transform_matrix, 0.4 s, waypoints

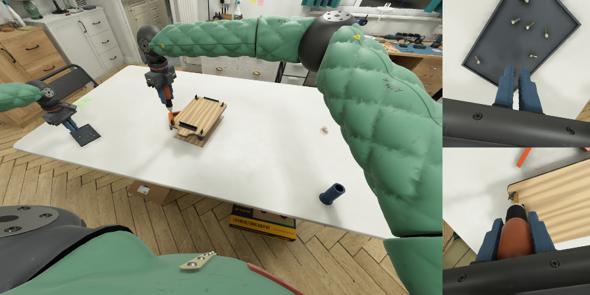R 658 391 221, -1 1 -100, 97 -26 -1, 34. L 534 892 40, -1 0 -100, -100 1 1, 9. Camera 135 28 602, 63 15 -76, 24 -97 1
right matrix: 0.259 0.966 -0.007 0.658 0.966 -0.259 0.010 0.391 0.008 -0.010 -1.000 0.221; gripper: 0.034
left matrix: -0.007 -1.000 -0.006 0.534 -1.000 0.007 0.004 0.892 -0.004 0.006 -1.000 0.040; gripper: 0.009

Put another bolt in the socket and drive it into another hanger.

right matrix: 0.259 0.966 -0.003 0.659 0.966 -0.259 0.010 0.392 0.009 -0.005 -1.000 0.216; gripper: 0.000
left matrix: -0.007 -1.000 -0.006 0.534 -1.000 0.007 0.004 0.893 -0.004 0.006 -1.000 0.040
